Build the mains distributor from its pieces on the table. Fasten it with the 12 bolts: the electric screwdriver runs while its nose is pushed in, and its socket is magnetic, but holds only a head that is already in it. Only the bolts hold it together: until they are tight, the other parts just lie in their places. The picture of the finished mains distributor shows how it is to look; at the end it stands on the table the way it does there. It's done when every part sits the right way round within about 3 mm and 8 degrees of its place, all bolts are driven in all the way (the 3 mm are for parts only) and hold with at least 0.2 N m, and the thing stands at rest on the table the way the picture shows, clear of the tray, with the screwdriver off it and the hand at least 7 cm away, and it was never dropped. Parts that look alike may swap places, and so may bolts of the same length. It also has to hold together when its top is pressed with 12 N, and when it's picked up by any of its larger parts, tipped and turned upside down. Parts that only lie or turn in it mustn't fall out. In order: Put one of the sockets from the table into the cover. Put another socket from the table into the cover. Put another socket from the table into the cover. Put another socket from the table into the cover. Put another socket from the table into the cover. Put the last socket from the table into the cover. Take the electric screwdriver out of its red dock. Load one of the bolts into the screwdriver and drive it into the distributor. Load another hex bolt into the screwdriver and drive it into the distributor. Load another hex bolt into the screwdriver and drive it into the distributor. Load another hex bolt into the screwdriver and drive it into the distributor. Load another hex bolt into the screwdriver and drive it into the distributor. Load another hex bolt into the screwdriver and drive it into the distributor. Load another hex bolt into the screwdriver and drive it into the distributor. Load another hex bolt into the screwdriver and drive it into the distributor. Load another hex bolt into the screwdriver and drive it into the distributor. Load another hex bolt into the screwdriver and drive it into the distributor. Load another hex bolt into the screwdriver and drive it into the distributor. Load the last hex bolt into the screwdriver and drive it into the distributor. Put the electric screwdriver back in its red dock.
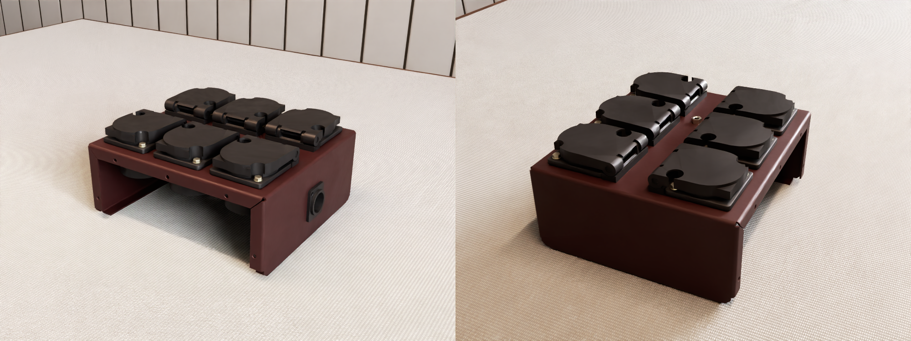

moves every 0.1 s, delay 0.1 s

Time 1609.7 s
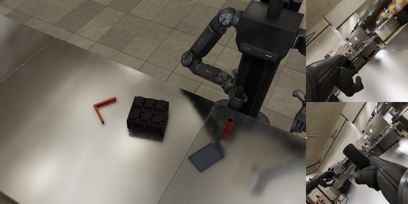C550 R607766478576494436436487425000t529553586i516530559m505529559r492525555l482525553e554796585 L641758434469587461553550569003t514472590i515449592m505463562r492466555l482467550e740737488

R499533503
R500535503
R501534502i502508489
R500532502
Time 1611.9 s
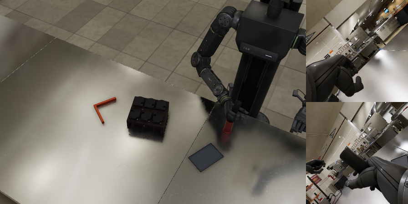C550 R607790479577494436436487424036t521512608i519564608m504556601r490542592l480533577e570805595 L641758434469587461553550569003t514472590i515449592m505463562r492466555l482467550e739737488

Rt494484496i498516496l497541502
Rm500510499r501512498l501517496
Rl502507497
Rl501505497
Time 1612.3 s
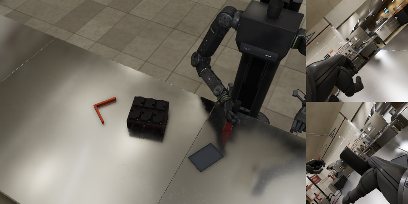C550 R607790479577494436436487424081t513491604i517588605m503587606r489589602l476583588e570805596 L641758434469587461553550569003t514472590i515449592m505463562r492466555l482467550e739737488

hold
R499499502
R494500506
R488500511
R480501518
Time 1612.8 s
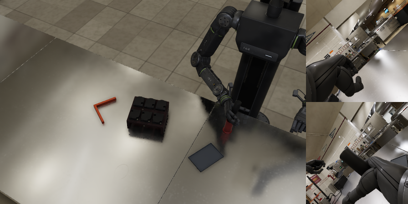C550 R606790479577494436436487424081t513490603i517589604m503590605r489590602l476585587e569805596 L641758434469587461553550569003t514472590i515449592m505463562r492466555l482467550e739737488

R475500522
R472498525
R470496525
R469491526
